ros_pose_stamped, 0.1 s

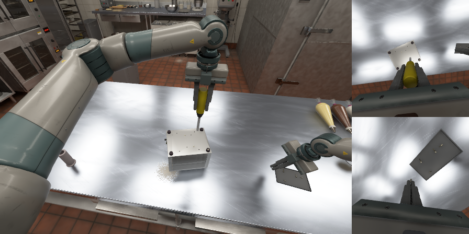R 572 -408 64, 16 22 -96, -88 -40 -24, 2. L 598 -16 377, 0 0 -100, 0 -100 0, 32. Camera 138 10 752, 71 11 -69, 15 -99 0
right_pose: {position: {x: 0.5725, y: -0.4078, z: 0.0639}, orientation: {x: -0.837, y: 0.530, z: -0.009, w: 0.135}}
right_gripper: {position: 0.0017}
left_pose: {position: {x: 0.5980, y: -0.0155, z: 0.3766}, orientation: {x: 1.000, y: 0.001, z: -0.001, w: 0.000}}
left_gripper: {position: 0.0325}

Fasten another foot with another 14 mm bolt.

right_pose: {position: {x: 0.5816, y: -0.3529, z: 0.0950}, orientation: {x: -0.899, y: 0.366, z: -0.098, w: 0.219}}
right_gripper: {position: 0.0000}
left_pose: {position: {x: 0.5981, y: -0.0157, z: 0.3775}, orientation: {x: 1.000, y: 0.001, z: 0.000, w: 0.000}}
left_gripper: {position: 0.0225}
